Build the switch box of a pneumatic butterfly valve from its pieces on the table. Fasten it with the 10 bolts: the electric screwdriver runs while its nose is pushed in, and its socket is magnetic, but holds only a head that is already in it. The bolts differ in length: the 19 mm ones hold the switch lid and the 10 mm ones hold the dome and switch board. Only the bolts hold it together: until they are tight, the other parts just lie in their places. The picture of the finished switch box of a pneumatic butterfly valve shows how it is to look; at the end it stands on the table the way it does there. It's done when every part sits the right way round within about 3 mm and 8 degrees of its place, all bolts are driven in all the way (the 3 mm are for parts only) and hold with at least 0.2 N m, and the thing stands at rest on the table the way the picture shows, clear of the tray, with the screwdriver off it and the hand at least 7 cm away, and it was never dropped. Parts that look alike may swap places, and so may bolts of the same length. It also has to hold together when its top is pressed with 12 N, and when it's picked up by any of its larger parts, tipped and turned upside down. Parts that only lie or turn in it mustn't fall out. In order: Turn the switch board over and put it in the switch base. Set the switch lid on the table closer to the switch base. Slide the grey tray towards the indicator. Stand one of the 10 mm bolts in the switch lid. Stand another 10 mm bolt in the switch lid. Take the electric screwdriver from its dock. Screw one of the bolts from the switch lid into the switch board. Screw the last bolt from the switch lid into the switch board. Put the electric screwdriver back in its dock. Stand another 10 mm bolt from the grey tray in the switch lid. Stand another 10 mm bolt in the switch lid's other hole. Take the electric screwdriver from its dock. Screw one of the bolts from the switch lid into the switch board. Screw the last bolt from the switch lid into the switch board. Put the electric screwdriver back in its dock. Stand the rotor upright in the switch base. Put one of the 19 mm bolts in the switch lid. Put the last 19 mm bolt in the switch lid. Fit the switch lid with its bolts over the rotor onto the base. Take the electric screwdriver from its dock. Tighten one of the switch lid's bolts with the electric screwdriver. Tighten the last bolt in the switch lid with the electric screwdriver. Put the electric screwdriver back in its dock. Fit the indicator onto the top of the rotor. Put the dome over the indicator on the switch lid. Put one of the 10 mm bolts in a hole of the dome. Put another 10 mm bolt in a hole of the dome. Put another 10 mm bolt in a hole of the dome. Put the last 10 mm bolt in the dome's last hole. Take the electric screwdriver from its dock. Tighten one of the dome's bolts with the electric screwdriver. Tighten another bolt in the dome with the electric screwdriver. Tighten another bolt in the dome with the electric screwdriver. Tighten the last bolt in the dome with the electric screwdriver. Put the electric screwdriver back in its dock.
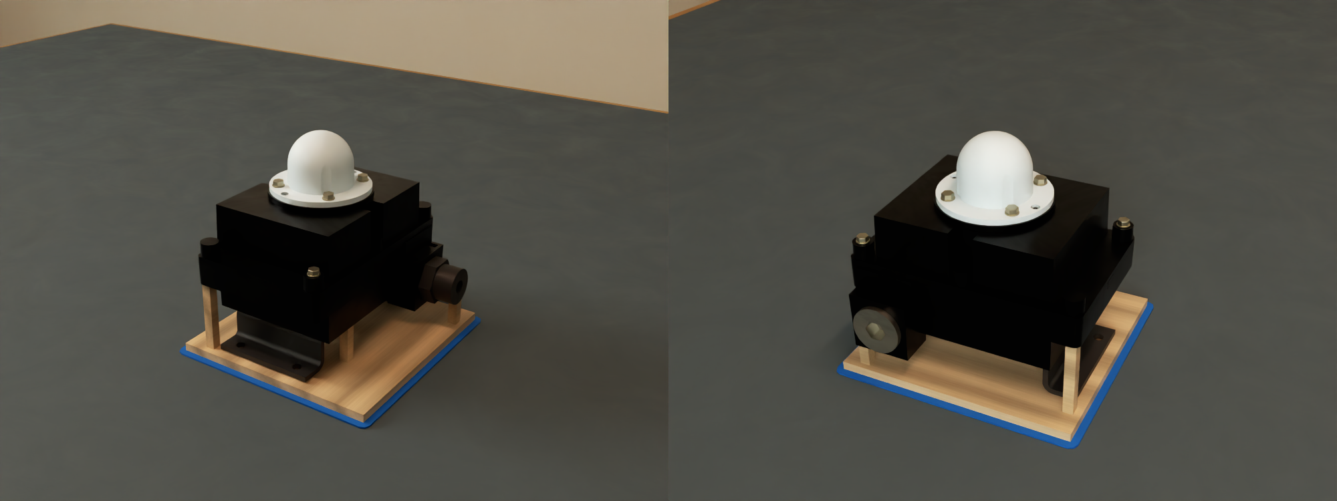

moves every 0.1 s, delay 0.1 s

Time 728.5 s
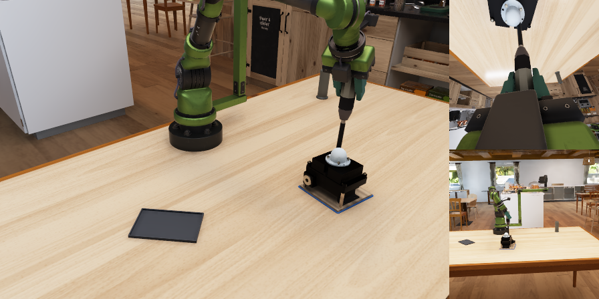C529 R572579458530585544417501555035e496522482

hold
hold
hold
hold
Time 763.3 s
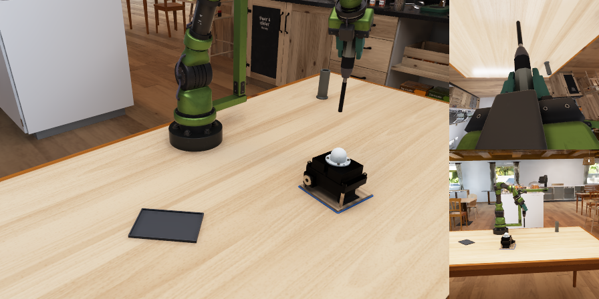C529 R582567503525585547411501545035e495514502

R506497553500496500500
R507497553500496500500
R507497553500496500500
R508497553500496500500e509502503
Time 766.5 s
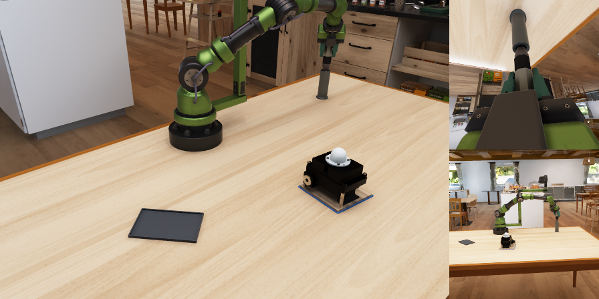C529 R597598621510584553401501516035e539543533

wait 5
R499500500
R499502500
R500504499
R500505499
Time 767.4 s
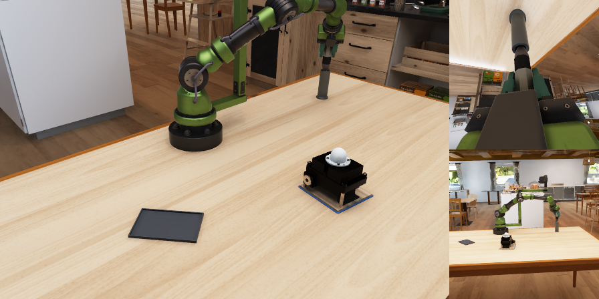C529 R597598621510584553401501516035e539542533

R500503499
R500502500
hold
R500501500500500500517
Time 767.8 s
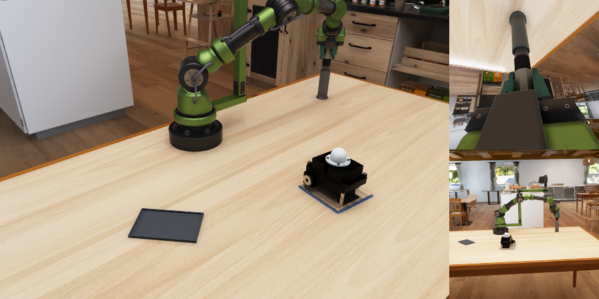C529 R597600621510584553401501516035e539543532

hold
R500500500
hold
hold
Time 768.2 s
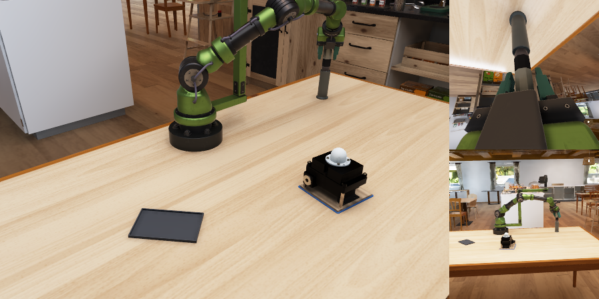C529 R597600621510584553401502516052e539543532

hold
hold
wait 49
R500498500
R500494500
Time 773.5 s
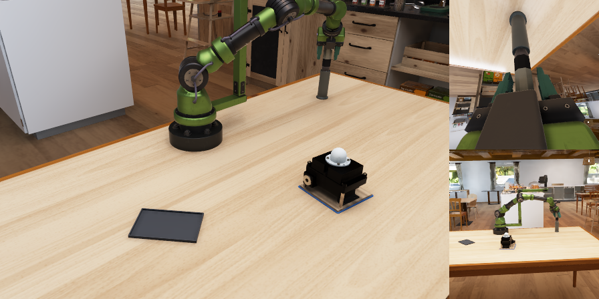C529 R597600621510584553401501516052e539543533

R500488500
R500482500
R500476500
R499471500
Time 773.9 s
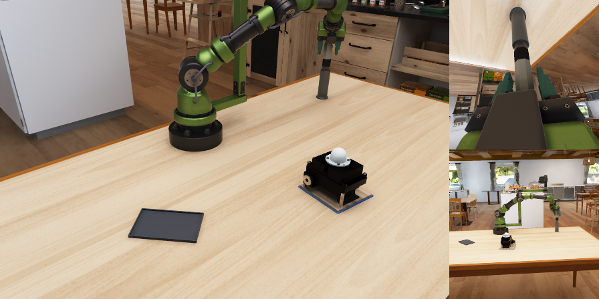C529 R597594621510584553401501517052e538542533

R499470500
R500474500
R501481500
R501488500
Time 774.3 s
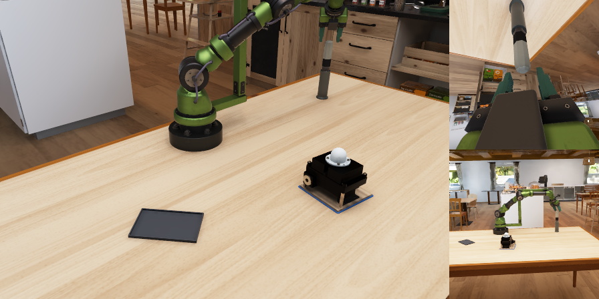C529 R597583621510584553401501516052e536539535

R501494500
R500497500
hold
hold
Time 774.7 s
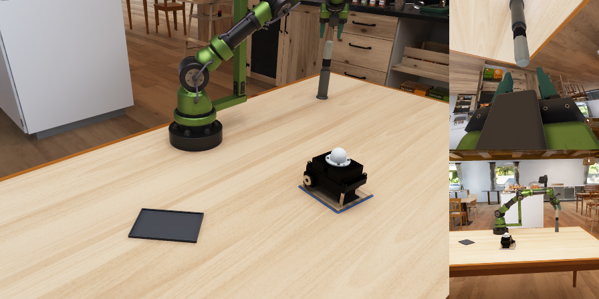C529 R597580621510584553401502516052e535539536

hold
hold
hold
hold
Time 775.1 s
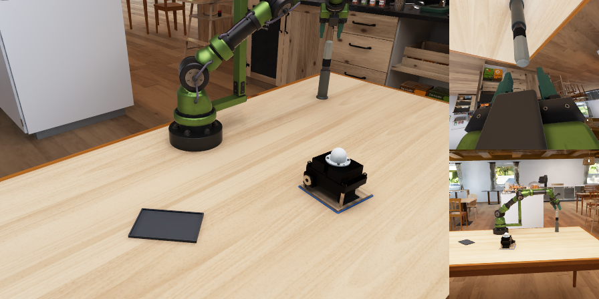C529 R597580621510584553401501516052e535539536

hold
hold
hold
hold
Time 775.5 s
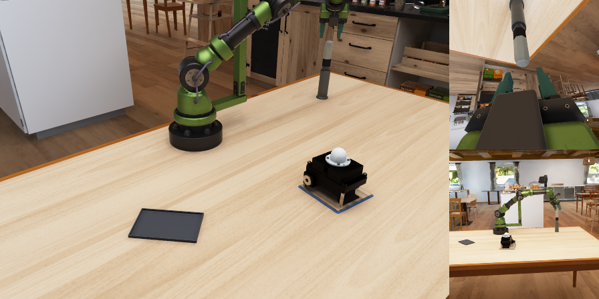C529 R597580621510584553401501516052e535539536

done
